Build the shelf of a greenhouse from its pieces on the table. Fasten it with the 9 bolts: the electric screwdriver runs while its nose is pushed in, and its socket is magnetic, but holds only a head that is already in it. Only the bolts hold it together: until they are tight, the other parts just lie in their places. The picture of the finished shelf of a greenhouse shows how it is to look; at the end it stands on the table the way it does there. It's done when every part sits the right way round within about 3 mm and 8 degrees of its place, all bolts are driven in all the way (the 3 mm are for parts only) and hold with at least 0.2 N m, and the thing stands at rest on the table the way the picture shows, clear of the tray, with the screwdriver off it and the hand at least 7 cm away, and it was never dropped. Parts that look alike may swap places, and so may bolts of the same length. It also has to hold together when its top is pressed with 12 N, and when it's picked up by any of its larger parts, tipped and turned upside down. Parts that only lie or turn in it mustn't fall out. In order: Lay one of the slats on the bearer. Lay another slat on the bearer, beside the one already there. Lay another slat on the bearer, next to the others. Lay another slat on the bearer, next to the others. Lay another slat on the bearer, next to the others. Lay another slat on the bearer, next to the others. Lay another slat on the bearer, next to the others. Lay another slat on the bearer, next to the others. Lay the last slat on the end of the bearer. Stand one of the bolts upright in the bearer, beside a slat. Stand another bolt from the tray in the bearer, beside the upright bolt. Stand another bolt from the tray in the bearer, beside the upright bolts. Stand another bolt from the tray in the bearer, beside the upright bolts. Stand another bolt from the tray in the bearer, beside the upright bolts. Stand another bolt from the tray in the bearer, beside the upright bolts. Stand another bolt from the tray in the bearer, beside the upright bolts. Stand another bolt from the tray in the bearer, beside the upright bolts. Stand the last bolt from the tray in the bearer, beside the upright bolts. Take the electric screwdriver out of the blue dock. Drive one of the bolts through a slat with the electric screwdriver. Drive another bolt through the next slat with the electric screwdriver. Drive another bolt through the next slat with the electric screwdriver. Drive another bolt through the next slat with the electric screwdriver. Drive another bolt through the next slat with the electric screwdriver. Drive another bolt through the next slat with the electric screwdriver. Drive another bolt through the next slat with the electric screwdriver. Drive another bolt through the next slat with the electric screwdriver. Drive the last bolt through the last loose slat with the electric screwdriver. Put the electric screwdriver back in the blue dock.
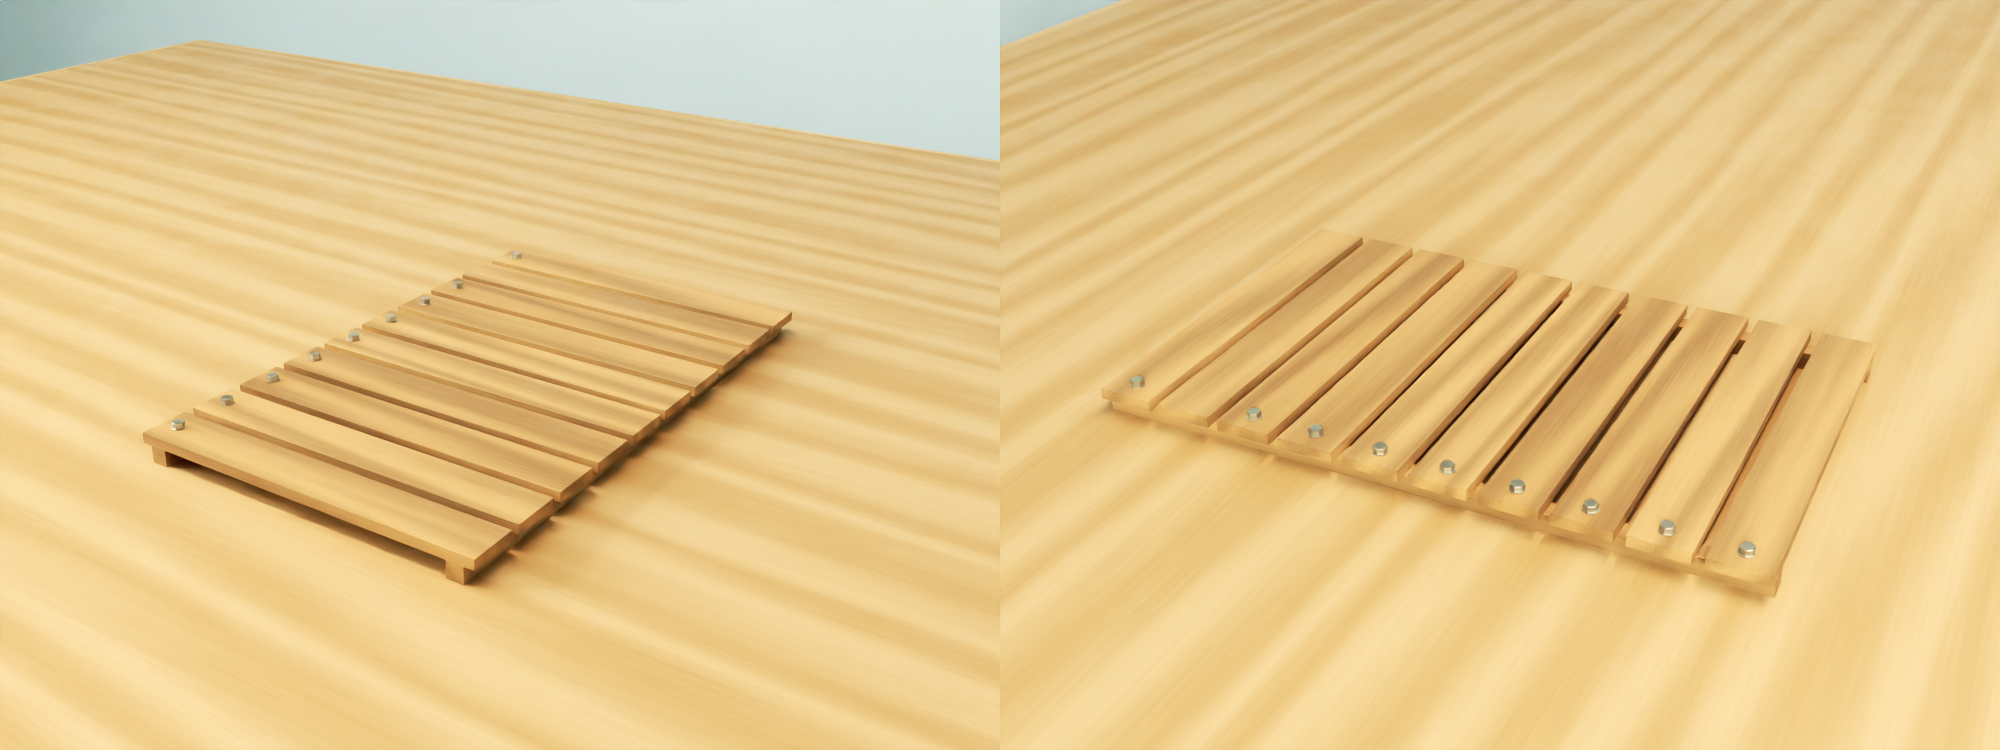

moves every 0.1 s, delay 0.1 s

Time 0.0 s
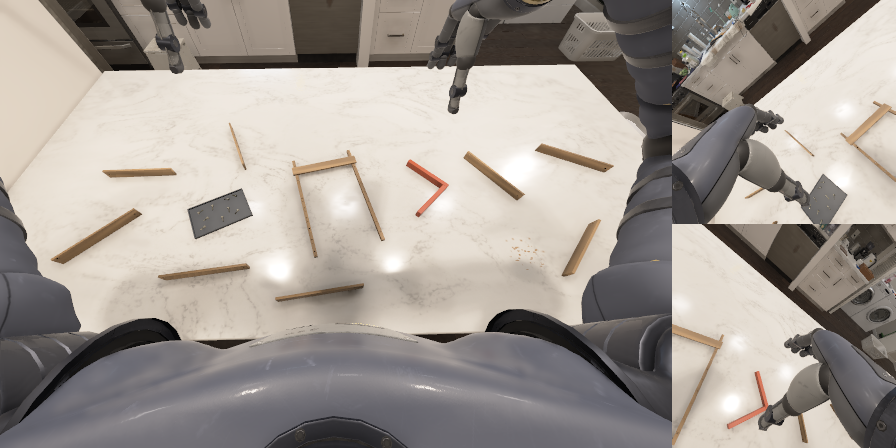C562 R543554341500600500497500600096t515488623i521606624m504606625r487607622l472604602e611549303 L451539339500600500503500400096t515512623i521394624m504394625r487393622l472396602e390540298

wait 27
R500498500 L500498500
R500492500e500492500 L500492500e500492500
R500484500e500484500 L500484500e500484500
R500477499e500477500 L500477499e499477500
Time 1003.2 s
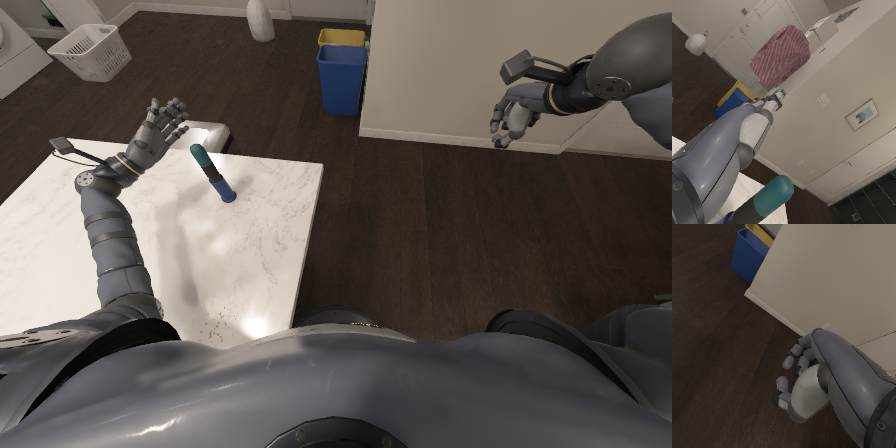C562 R580582342500600500517500599004t518533607i518561608m507544574r490541566l479539560e636555266 L408595362597497522523509403028t557397575i526360601m504347602r482356598l460378585e404618258

Lt498499500
hold
hold
Lt501500500
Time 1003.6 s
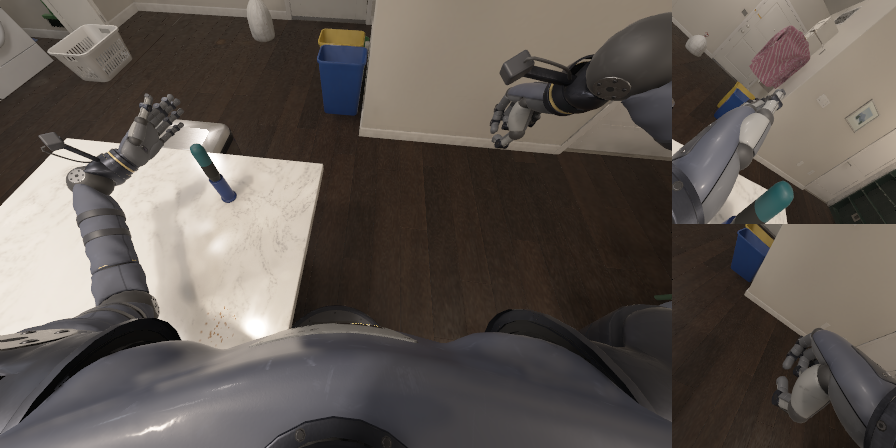C562 R580582342500600500517500599004t518533607i518561608m507544574r490541566l479539560e635555266 L407593362597497522523509403028t556396575i526360601m504347602r482356598l460378585e402617260

hold
hold
Lt499500500
Lt498499500
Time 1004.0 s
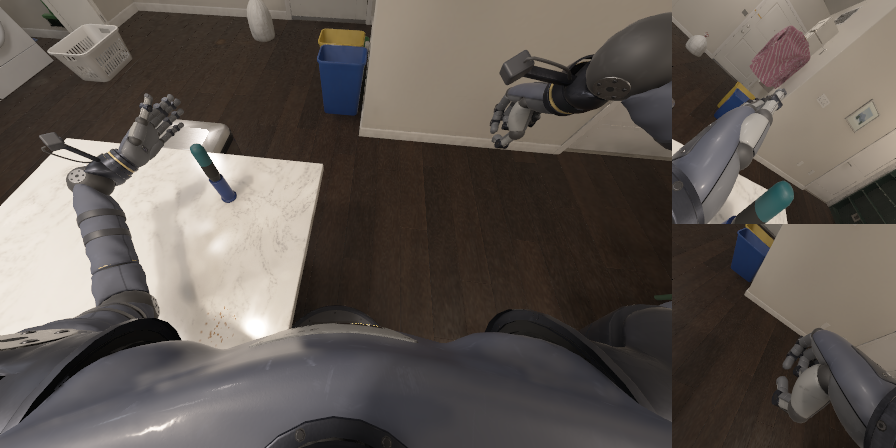C562 R580582342500600500517500599004t518533607i518561608m507544574r490541566l479539560e636555266 L407594362597497522523509403029t558397574i526360601m504347602r482356598l460378585e402617260

hold
Lt500499500
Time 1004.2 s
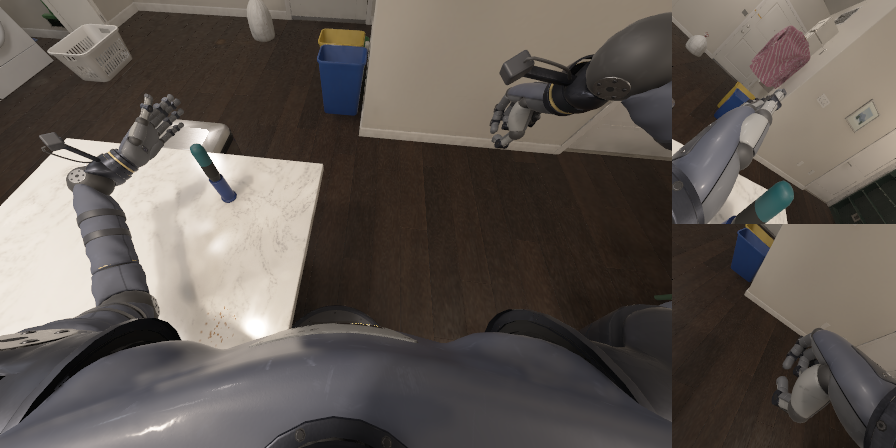C562 R580582342500600500517500599004t518533607i518561608m506544574r490541566l479539560e636555266 L407594362597497522523509403028t557397574i526360601m504347602r482356598l460378585e402617260

Lt500500499
Lt501500500
Lt499500500
hold
hold
Lt498499500
Li500501500
Li500497496
hold
hold
hold
hold
Li500501500
Li501497496
hold
hold
hold
Li500501500
Li500497496
hold
hold
hold
hold
Li500501500
Li500497496
hold
hold
hold
Li500501500
Li501497496
hold
hold
Li500497496
Li500501500
Li500497496
hold
hold
hold
Li500501500
Li500497497
hold
hold
Li500500499
Li500500499
Li500500499
Li501497496
hold
hold
Li500497496
Li500497496
done
